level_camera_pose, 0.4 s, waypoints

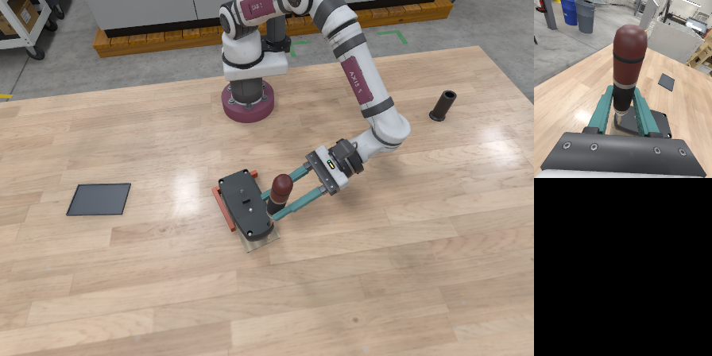R -5 496 273, -84 38 -38, -47 -18 86, 34. Camera 697, -3 83 56, 100 3 0
R499624318416538462453482586034

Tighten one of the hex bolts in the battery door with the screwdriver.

R499624318414536463454479586000
